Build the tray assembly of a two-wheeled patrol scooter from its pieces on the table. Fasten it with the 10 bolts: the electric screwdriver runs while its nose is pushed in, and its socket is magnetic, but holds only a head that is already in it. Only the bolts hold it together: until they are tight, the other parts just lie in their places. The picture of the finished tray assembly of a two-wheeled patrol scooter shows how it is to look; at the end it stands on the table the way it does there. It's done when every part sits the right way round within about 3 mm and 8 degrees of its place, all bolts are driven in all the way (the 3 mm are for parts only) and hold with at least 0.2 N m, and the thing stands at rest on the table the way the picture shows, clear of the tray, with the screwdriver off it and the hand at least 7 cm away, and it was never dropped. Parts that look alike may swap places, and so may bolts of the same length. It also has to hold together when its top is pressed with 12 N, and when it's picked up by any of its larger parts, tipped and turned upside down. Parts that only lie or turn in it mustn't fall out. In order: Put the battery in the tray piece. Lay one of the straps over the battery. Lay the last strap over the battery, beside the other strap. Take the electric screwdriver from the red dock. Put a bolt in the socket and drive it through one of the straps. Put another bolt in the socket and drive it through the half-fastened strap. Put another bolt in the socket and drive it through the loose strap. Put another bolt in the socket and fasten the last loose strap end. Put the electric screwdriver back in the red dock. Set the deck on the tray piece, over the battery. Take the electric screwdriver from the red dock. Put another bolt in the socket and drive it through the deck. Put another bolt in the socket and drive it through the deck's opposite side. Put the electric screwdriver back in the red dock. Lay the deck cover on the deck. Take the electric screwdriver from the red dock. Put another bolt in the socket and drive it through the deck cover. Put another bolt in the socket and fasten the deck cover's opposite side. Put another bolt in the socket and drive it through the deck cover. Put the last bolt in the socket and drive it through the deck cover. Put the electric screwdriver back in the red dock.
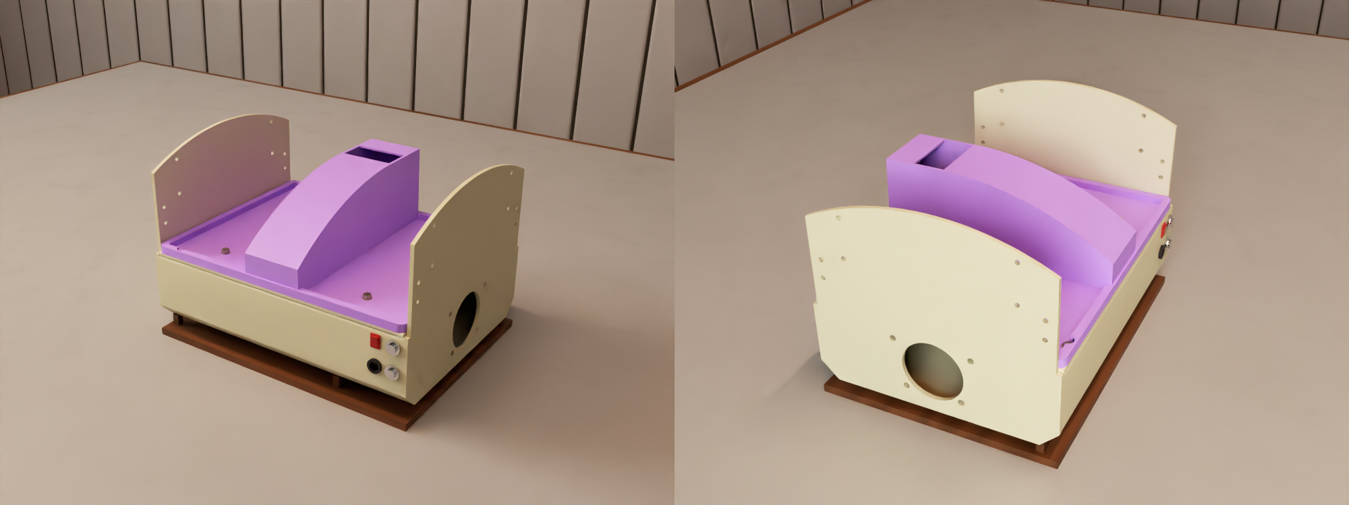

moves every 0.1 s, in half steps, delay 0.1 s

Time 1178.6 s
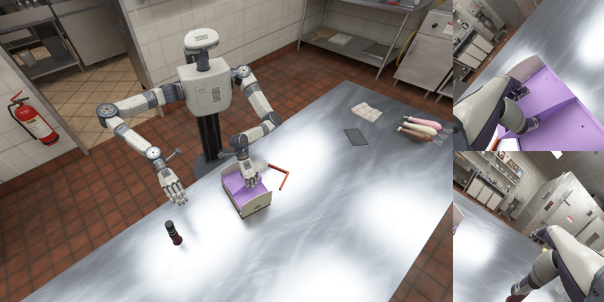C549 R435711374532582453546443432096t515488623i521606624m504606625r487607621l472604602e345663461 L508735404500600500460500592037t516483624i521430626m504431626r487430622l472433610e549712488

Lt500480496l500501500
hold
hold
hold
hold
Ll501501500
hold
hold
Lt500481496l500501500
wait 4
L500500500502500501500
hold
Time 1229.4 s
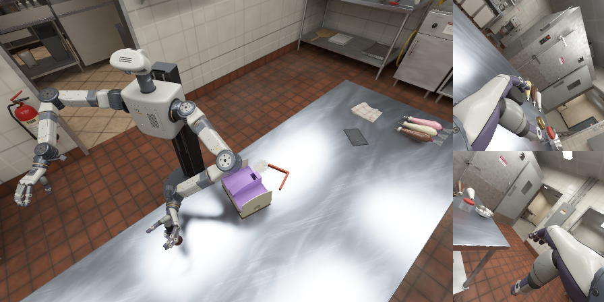C549 R266711378495582443493443418096t515488623i521606624m504606625r487607621l472604602e251662503 L414722332441493419419501559088t515508624i523407625m507403625r490461575l478463573e490691402

Li500502500m500505500
Lt500491502i500503500m500502500l501498486
Lt501475502i500511500m500510499
Lt502458499i499518499m500517498
Lt502453494i499521498m499520497
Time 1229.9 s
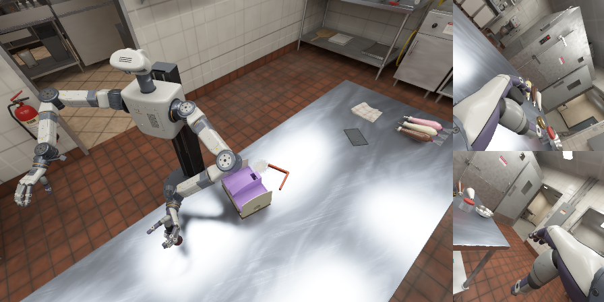C549 R266711379495582443493443418096t515488623i521606624m504606625r487607621l472604602e251662503 L414722332441493419419501559073t515499626i523414625m506410625r490461575l479463573e490691402

Lt501472496i499511499m500511499
Lt499526499i501483501m500487502r500497492l501498488
Lt498537500r500497491l500498486
Lt498537497r500497490l500497485
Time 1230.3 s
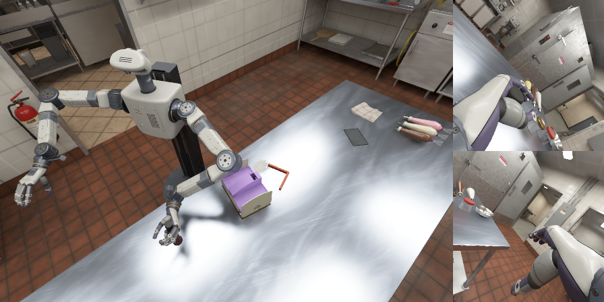C549 R266711378495582443493443418096t515488623i521606624m504606625r487607621l472604602e251662503 L414722332441493419419501559032t516473624i522427625m506425624r490461575l479463574e490691403

Lt499522496r499497489l500497483
Lt500511497r499498486l500496482
Lt500503499r499496487
Lt502497500r500497485l500496481
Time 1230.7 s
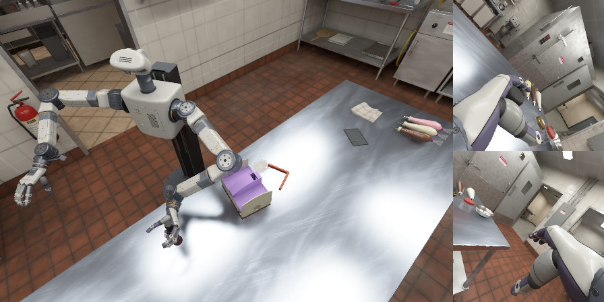C549 R266711379495582443493443418096t515488623i521606624m504606625r487607621l472604602e251662503 L414722332441493419419501559085t515511621i524411626m506411625r490461575l478463573e490691403

Lt501493501r500495486l500495480
Lt501491501r500495485l500494481
Lt499492501r499495484l500494480
Lt499498501i500502500m500502500r499496484l500496480
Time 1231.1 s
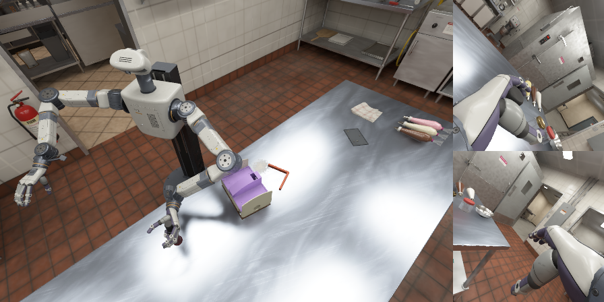C549 R266711379495582443493443418096t515488623i521606624m504606625r487607621l472604602e251662503 L414722332441493419419501559077t516503622i524411626m506411625r490461574l479463573e490691402

Lt499498502i500504500m500505500r500498490l500497485
Li500504500r500499491l500497486
Li500504500m500505500r500499492l500497487
Li500504500m500505500
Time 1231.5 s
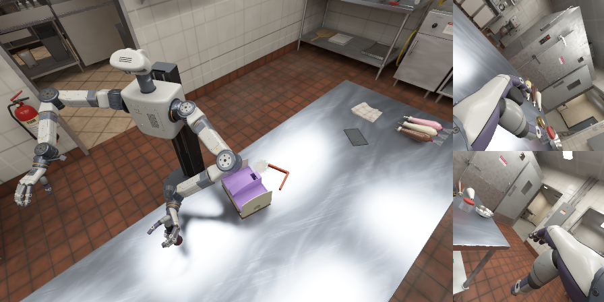C549 R266711379495582443493443418096t515488623i521606624m504606625r487607621l472604602e251662503 L414722332441493419419501559071t515501624i524414626m506416625r490461575l478463573e490691403

Lt500499500i500505500m500505500
Li500505500m500505500
Lt500499500i500505500m500505500
Li500505500m500505500
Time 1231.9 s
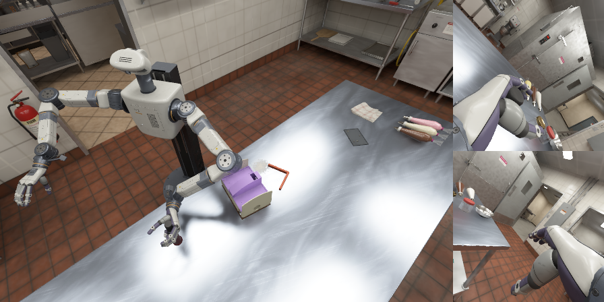C549 R266711379495582443493443418096t515488623i521606624m504606625r487607621l472604602e251662503 L414722332441493419419501559064t515500624i523420626m506422625r490461575l478463573e490691403

Li500505500m500505500
Li500505500m500505500
Li500505500m500505500
Li500506500m500505500
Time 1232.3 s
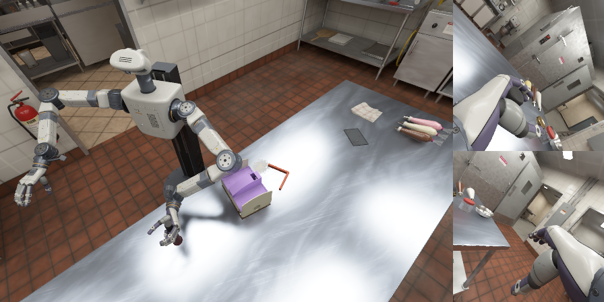C549 R266711379495582443493443418096t515488623i521606624m504606625r487607621l472604602e251662503 L414722332441493419419501559057t515500624i523426626m506428625r490461575l478463573e490691403

Li500506500m500505500
Li500506500m500505500
Li500506500m500505500
Li500506500m500505500
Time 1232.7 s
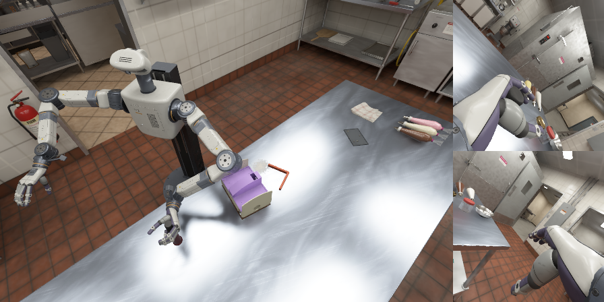C549 R266711379495582443493443418096t515488623i521606624m504606625r487607621l472604602e251662503 L414722332441493419419501559051t515500624i523433626m506434625r490461575l478463573e490691403

Li500506500m500505500
Li500506500m500505500
Li500506500m500505500
Li500506500m500505500
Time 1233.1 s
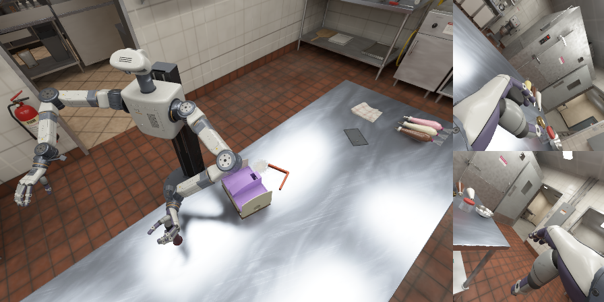C549 R266711379495582443493443418096t515488623i521606624m504606625r487607621l472604602e251662503 L414722332441493419419501559043t515500624i524442626m506441625r490461575l478463573e490691403

Li500506500m500505500
Li500506499m500505499
Lm500505500
Lt500491501i499503499m500502499
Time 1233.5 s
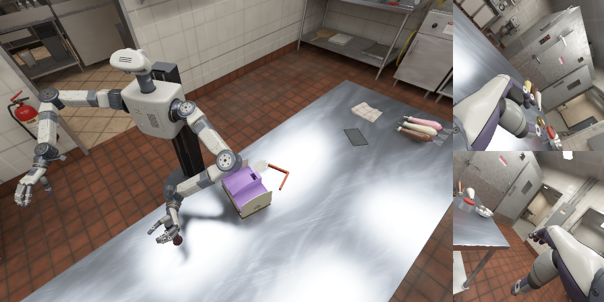C549 R266711379495582443493443418096t515488623i521606624m504606625r487607621l472604602e251662503 L414722332441493419419501559037t515500624i524448625m506446625r490461575l478463573e490691403

Lt501478500i498507497m500506496l501498486
Lt502466497i497512494m499510493
Lt502465493i497513493m499512492
Lt502476494m499508495
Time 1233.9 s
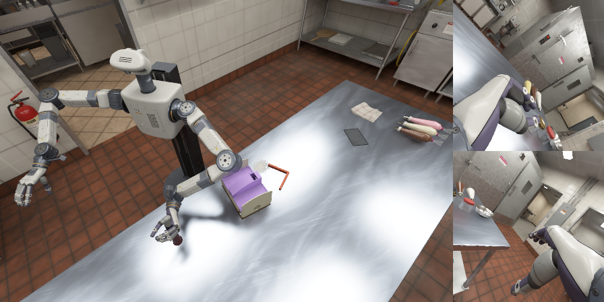C549 R266711378495582443493443418096t515488623i521606624m504606625r487607621l472604602e251662503 L414722332441493419419501559004t516475624i521458621m505455620r490461575l479463573e490691403

Lt502478492i497509497m499512497
Li498510496m499508499
Lt503478492
Lt503476490
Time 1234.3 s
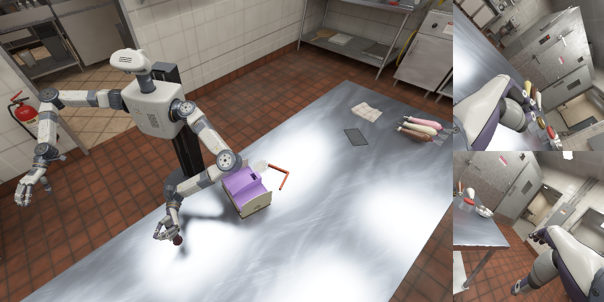C549 R266711378495582443493443418096t515488623i521606624m504606625r487607621l472604602e251662503 L414722332441493419419501559000t516468622i521460622m505465618r490461575l479463573e490691403

hold
hold
Lt503477491i496510494
Li496511494
hold
hold
Lt503476491i495512493
hold
Lt504476491
Li495512493
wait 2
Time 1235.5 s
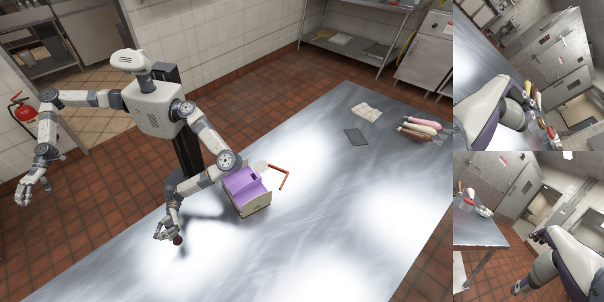C549 R266711378495582443493443418096t515488623i521606624m504606625r487607621l472604602e251662503 L414722332441493419419501559000t516467622i521460622m505465618r490461575l479463573e490691403

hold
hold
hold
hold
Li495513492
hold
Lt505476490
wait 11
Li495514492
hold
Lt505477491
hold
hold
hold
Lt506477491
Li494515491
hold
hold
hold
hold
hold
hold
hold
hold
hold
L500498500t506478492m500502499
L498496499t506479492
L497488501t506480492i494514491m500501499
L499480502t506480493
L501468503
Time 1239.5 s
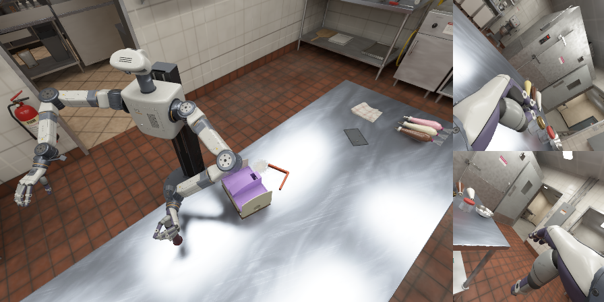C549 R266711378495582443493443418096t515488623i521606624m504606625r487607621l472604602e251662503 L414721332441493420419501559000t517468622i521460622m505466618r490461575l479463573e490690403

L502456501t506481493i495513492m500501500
L504444502
L504436500
L503430499
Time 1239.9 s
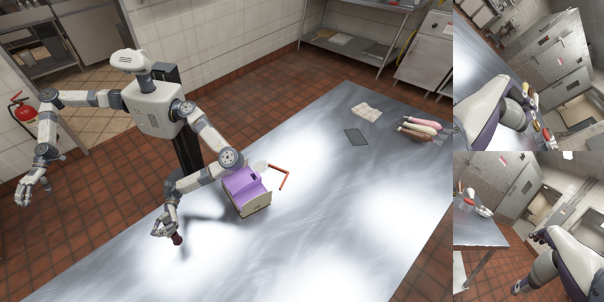C549 R266711378495582443493443418096t515488623i521606624m504606625r487607621l472604602e251662503 L414713332441493419419500559000t517468622i521460622m505466618r490461575l479463573e492687404

L499426497501502498500
L493424492501506498500
L483426485501510498500
L471430473502512496500
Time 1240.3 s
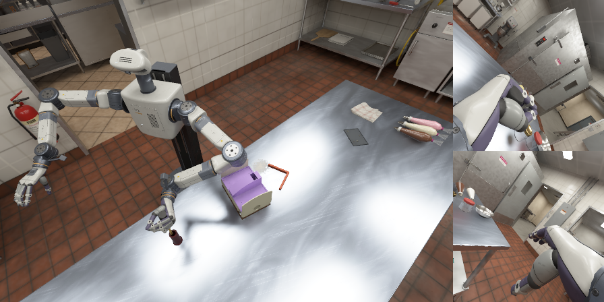C549 R266711378495582443493443418096t515488623i521606624m504606625r487607621l472604602e251662503 L414697331440493421420501561000t517468622i521460622m505466618r490461575l479463573e496681406

L461436462501516494500e488470488
L451442455501522494500
L445444452501524494500
L447452457503522495500
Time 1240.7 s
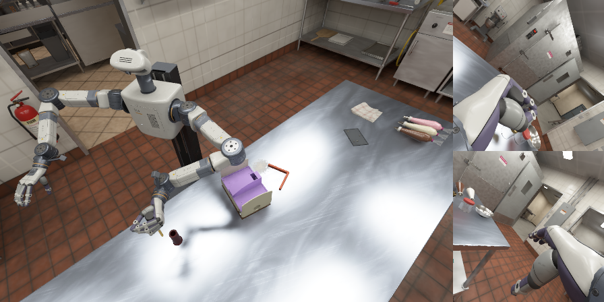C549 R266711378495582443493443418096t515488623i521606624m504606625r487607621l472604602e251662503 L405683324430495429428503570000t517468622i521460622m505466618r490461575l479463573e494675404

L453458463503518495500e474466481
L465468470502512496500e476460484
L478478481502508496500
L489490490e493484497
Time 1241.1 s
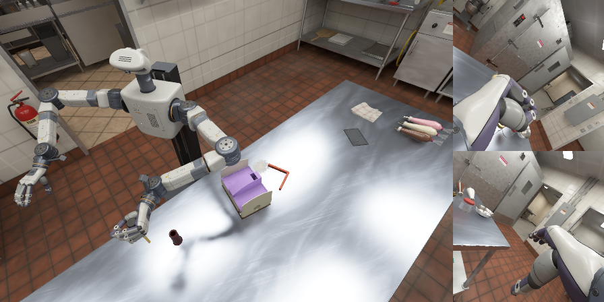C549 R266711378495582443493443418096t515488623i521606624m504606625r487607621l472604602e251662503 L394674316421497439439505579000t517468622i521460622m505466618r490461575l479463573e488668400

L497494496501502498500
hold
hold
hold
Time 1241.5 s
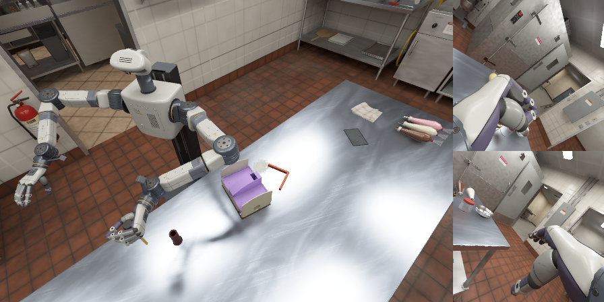C549 R266711378495582443493443418096t515488623i521606624m504606625r487607621l472604602e251662503 L393673315420498440440505580000t517468622i521460622m505466618r490461575l479463573e488667400

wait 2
B498501503
L499498502 B495503507
B491506512
B488508516
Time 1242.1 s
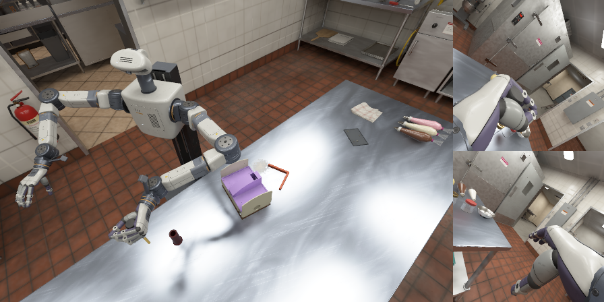C549 R269711377496582443494443418096t515488623i521606624m504606625r487607621l472604602e252662502 L397673316421498439439505579000t517468622i521460622m505466618r490461575l479463573e490667401

Li495514491 B484509521
B481512525
B478515529
B474517534
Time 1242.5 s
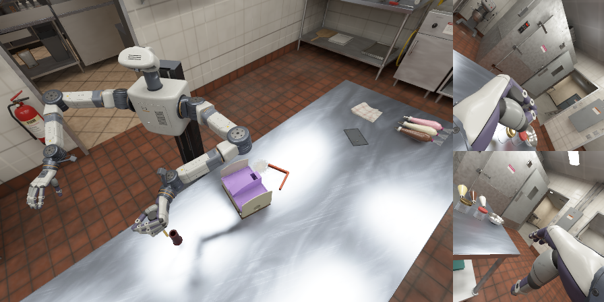C549 R288711374501582443500443418096t515488623i521606624m504606625r487607621l472604602e262662497 L420673323426498433433505574000t517468622i521460622m505466618r490461575l479463573e507667416

B471521538
B469525541
B466528545
B463531548
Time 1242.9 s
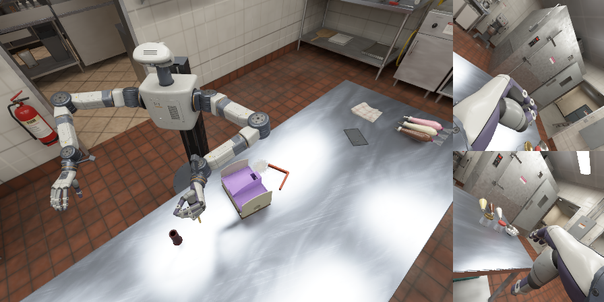C549 R315711372507582443509443419096t515488623i521606624m504606625r487607621l472604602e273662492 L452673335433498425425505566000t517468622i521460622m505466618r490461575l479463573e525667434

B462535551
B461540554
B461544556
B460548559
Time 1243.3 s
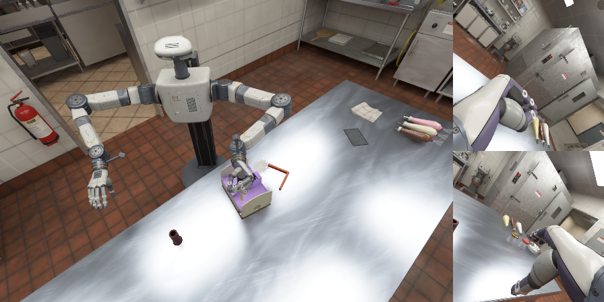C549 R359711373516582445522443421096t515488623i521606624m504606625r487607621l472604602e297662485 L500673358446498416416505554000t517468622i521460622m505466618r490461575l479463573e555667466

B460552561
B461556563
B462560564
B465563565
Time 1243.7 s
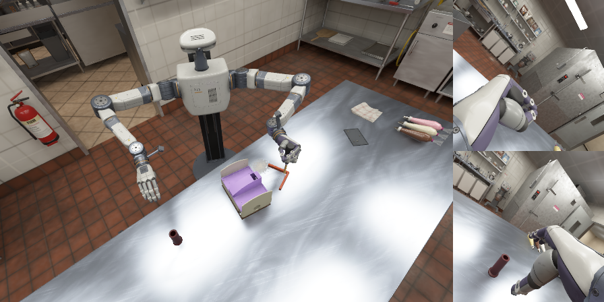C549 R422711382527582450538443428096t515488623i521606624m504606625r487607621l472604602e341662478 L563673398465498406406505535000t517468622i521460622m505466618r490461575l479463573e596667520

L500500500501500498500 B468566565
B470567565
B473569566
B478569566
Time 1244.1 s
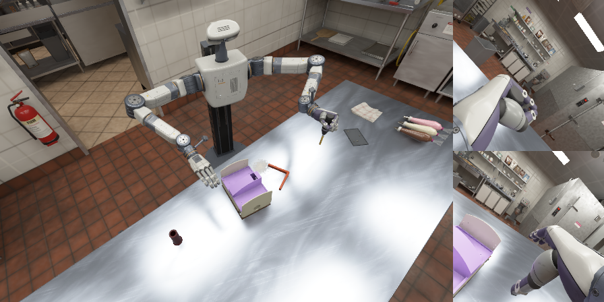C549 R476711396535582455551443435096t515488623i521606624m504606625r487607621l472604602e374662476 L612674436482498402402505518000t517468622i521460622m505466618r490461575l479463573e619667557

B482570565
B486569565
L500498500 B489567563
B492565561
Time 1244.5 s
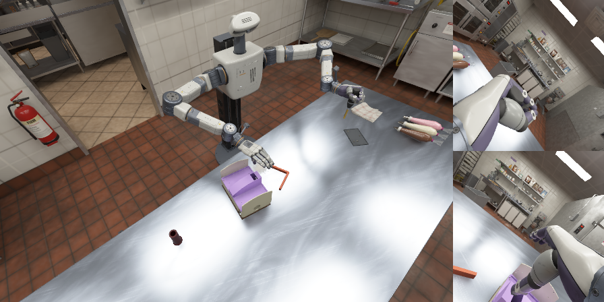C549 R536711418543582463562443447096t515488623i521606624m504606625r487607621l472604602e420662477 L662674484502498400400505498000t517468622i521460622m505466618r490461575l478463573e645667605

B496563559
B500560557
B502556555
B503552552
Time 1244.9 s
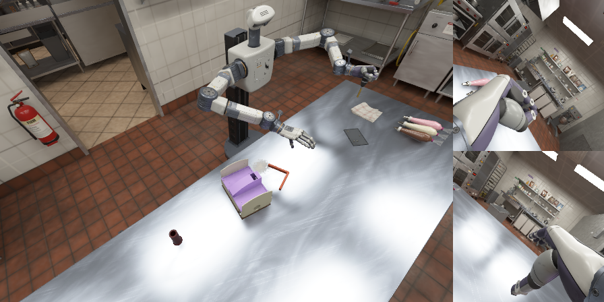C549 R589711443549582471571443459096t515488623i521606624m504606625r487607621l472604602e464662482 L700673531520498402402505480000t517468622i521460622m505466618r490461575l478463573e662667648

B505548549
Lt507481494 B507543545
B508538542
B508534538
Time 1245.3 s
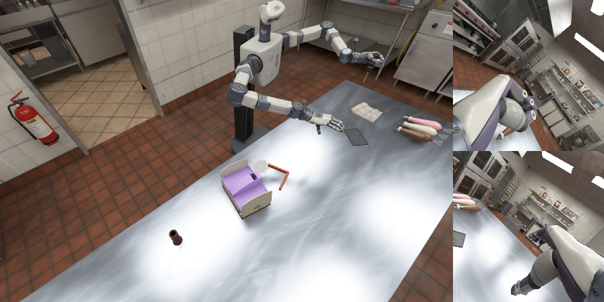C549 R629711467553582479576443470096t515488623i521606624m504606625r487607621l472604602e501662488 L726673571534498406406505466000t517468622i521460622m505466618r490461575l478463573e671667682

Lt506481493 B508531535
B508526531
B507521526
B506517521
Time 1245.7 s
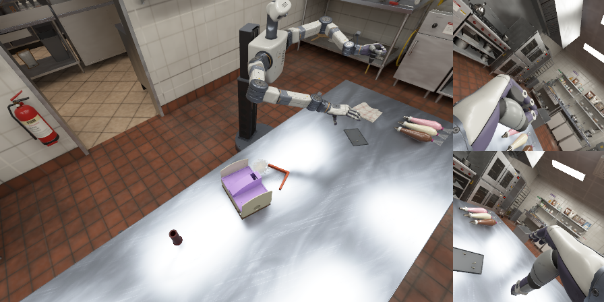C549 R655711485555582484579443478096t515488623i521606624m504606625r487607621l472604602e528662493 L741673598544498410410505456000t517468622i521460622m505466618r490461575l478463573e675667705

B505514517
B503510513
B502506508
B502503503
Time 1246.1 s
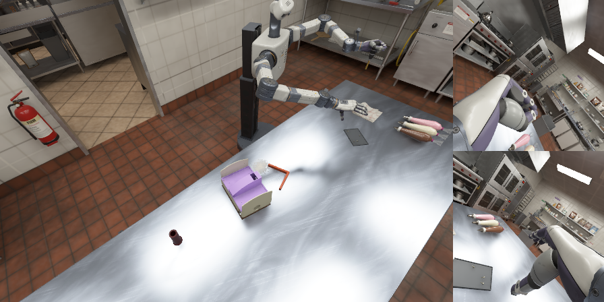C549 R667711494556582487580443481096t515488623i521606624m504606625r487607621l472604602e541662496 L747673611548498412412505452000t517468622i521460622m505466618r490461575l478463573e676667716

hold
hold
hold
hold
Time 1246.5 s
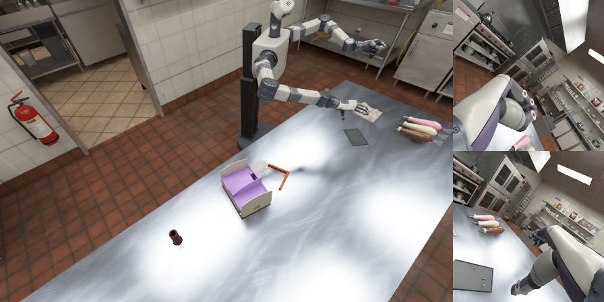C549 R667711494556582487580443481096t515488623i521606624m504606625r487607621l472604602e542662496 L748673611548498412412506452000t517468622i521460622m505466618r490461575l478463573e677667716

hold
hold
hold
hold
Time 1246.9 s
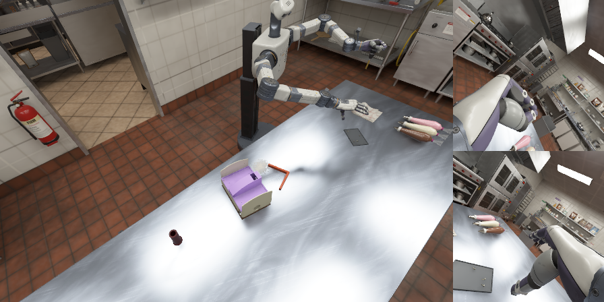C549 R667711494556582487580443481096t515488623i521606624m504606625r487607621l472604602e542662496 L748673611548498412412506452000t517468622i521460622m505466618r490461575l478463573e677667717

hold
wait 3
Ri499500500m500487500r500495501
Ri497500500m500461491r500469499l502485506
Ri495499500m501443468r501439477l505454502
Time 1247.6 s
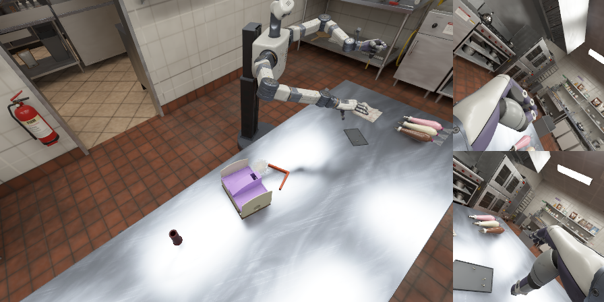C549 R667711494556582487580443481096t515488623i520606624m504599625r487604622l472604603e542662496 L748673611548498412412506452000t517468622i521460622m505466618r490461575l478463573e677667717

Rm502453454r502441451l507437478
Rm502477460r506468448l506453454
Ri499500500r503493472l505482457
Rr500500492l502499479
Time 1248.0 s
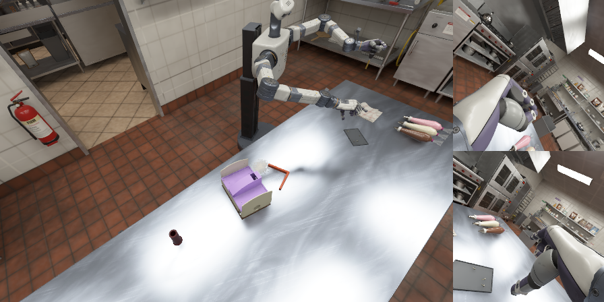C549 R667711494556582487580443481072t515488623i516605624m506544578r490540572l478537573e542662496 L748673611548498412412506452000t517468622i521460622m505466618r490461575l478463573e677667717

Rm500500498r499500496l501500494
Rr499500496l501500497
Rt500510502i500495502
Rt500517499i499489501
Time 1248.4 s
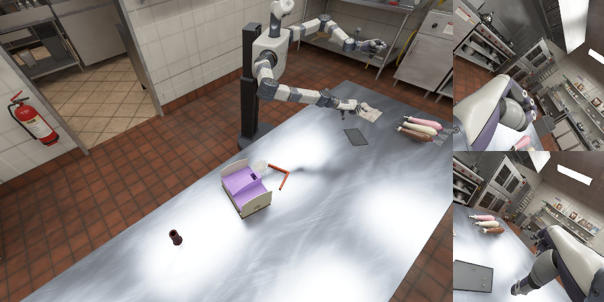C549 R667711494556582487580443481071t515488623i515605624m506544574r490540567l479538560e542662496 L748673611548498412412505452000t517468622i521460622m505466618r490461575l478463573e677667717

Rt500517496i500489501
Rt500514490i500488496
Rt501512485i500488489
Rt501512487i500486483
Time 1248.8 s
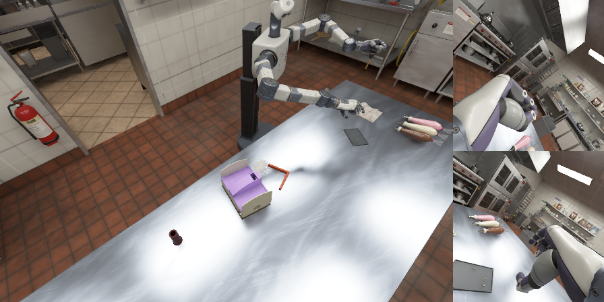C549 R667711494556582487580443481042t515509617i515589623m506544574r490540566l479539560e542662496 L748673611548498412412505452000t517468622i521460622m505466618r490461575l478463573e677667717

Rt501513492i501489486
Rt501510497i502490493
Rt501512499i501490498
Rt501507500i501488500
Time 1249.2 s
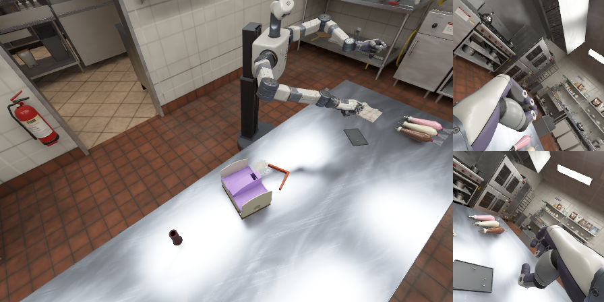C549 R667711494556582487580443481018t517525606i517572608m506544574r490540566l479539560e542662496 L748673611548498412412506452000t517468622i521460622m505466618r490461575l478463573e677667717

Ri501489500
Rt500502500i500495500
Ri500499500
Rt500501498i501493497m500500499r500500499l500501499
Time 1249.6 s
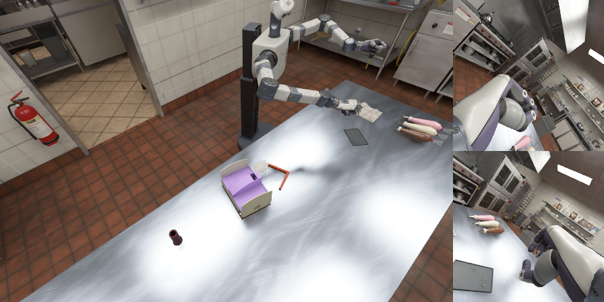C549 R667711494556582487580443481008t517530607i518563608m506544574r490540566l479539560e542662496 L748673611548498412412505452000t517468622i521460622m505466618r490461575l478463573e677667717

Rt501510494i503484492m500500497r500500497l500500498
Rt502518490i504479487m500500497l501500497
Rt502515493i503487493m500500497r500500497l501500497
Rt500496503i498510506m500500502r500500502l500500502
